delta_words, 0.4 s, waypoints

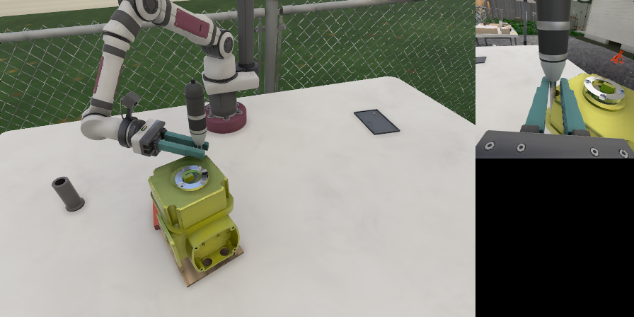R -92 354 443, 96 15 -23, -23 0 -97, 17. Camera 561, -2 65 76, 100 4 0

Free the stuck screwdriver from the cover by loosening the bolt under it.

R left 1 up 1 near 1 cw 15 close 1
